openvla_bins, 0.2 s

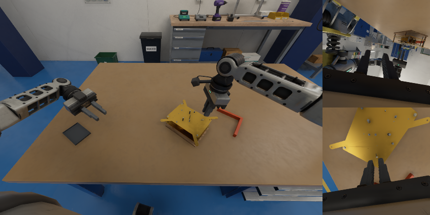R 191 18 513, -9 70 71, -3 -71 70, 12. L -249 29 488, 82 56 -11, 50 -61 61, 28. Base. Head 14 45. Camera 505, 0 -71 -71

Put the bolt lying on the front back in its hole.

130 137 138 128 128 128 28 128 128 128 128 128 128 65 128 128 128 128 128
